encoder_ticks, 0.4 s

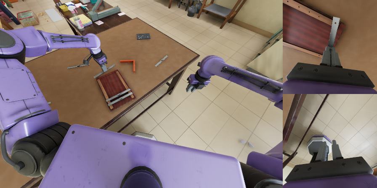R joints 104 56 69 110 -57 -94 -109, 479 -231 112, 0 0 -100, 16 -99 0, 19. L joints 128 42 24 84 -34 -70 -1, 553 374 95, 0 0 -100, 58 82 0, 7. Torso joints 691. Base. Camera 114 12 629, 47 9 -88, 19 -98 0
3235,2686,2834,3296,1398,976,807,19,3499,2524,2317,3006,1657,1257,2040,7,691,0,0,2048

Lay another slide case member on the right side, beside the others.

3235,2686,2834,3296,1398,976,807,19,3519,2528,2306,3050,1637,1275,2052,0,691,0,0,2048
